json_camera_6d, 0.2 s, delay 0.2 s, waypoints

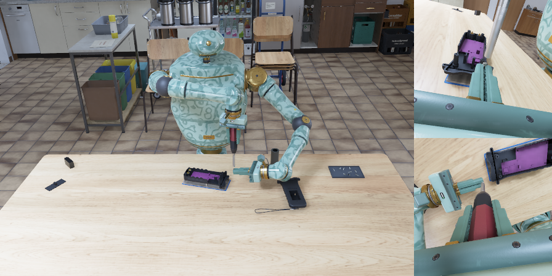R 117 10 1722, 5 86 50, -95 -12 29, 30. L 133 152 1798, -93 2 37, 31 -48 82, 2. Base. Camera 1078, -4 -87 -48
{"right": {"position": [0.117, 0.010, 1.722], "rotation": [-0.315, 0.491, -0.812, -0.948, -0.121, 0.295], "gripper": 0.030}, "left": {"position": [0.133, 0.152, 1.798], "rotation": [-0.193, -0.879, -0.436, 0.312, -0.476, 0.822], "gripper": 0.002}, "base": [0.000, 0.000, 0.000]}

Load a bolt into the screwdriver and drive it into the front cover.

{"right": {"position": [0.116, 0.022, 1.726], "rotation": [-0.315, 0.499, -0.807, -0.948, -0.122, 0.295], "gripper": 0.000}, "left": {"position": [0.133, 0.152, 1.798], "rotation": [-0.204, -0.873, -0.443, 0.307, -0.487, 0.818], "gripper": 0.000}, "base": [0.000, 0.000, -0.001]}
